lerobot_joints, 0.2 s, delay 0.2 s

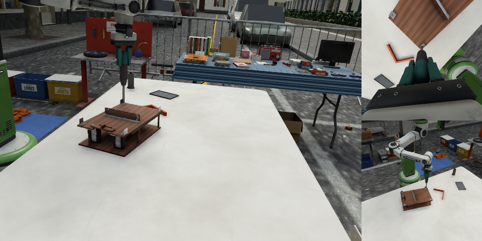R joints 78 80 -100 117 -103 86 88, 673 -116 1022, 0 0 -100, -74 -67 0, 32. Torso joints 549. Base. Camera 1051 -1332 1266, -9 93 -36, 99 13 7
{"j1.pos": 78.2, "j2.pos": 80.1, "j3.pos": -100.1, "j4.pos": 116.9, "j5.pos": -103.3, "j6.pos": 85.7, "j7.pos": 88.1, "grip.pos": 34, "t1.pos": 548.9, "forward.pos": 0.0, "left.pos": 0.0, "turn_left.pos": 0.0}

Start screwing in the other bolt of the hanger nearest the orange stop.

{"j1.pos": 77.9, "j2.pos": 80.0, "j3.pos": -100.1, "j4.pos": 116.7, "j5.pos": -103.3, "j6.pos": 85.7, "j7.pos": 88.1, "grip.pos": 0, "t1.pos": 548.9, "forward.pos": 0.0, "left.pos": 0.0, "turn_left.pos": 0.0}
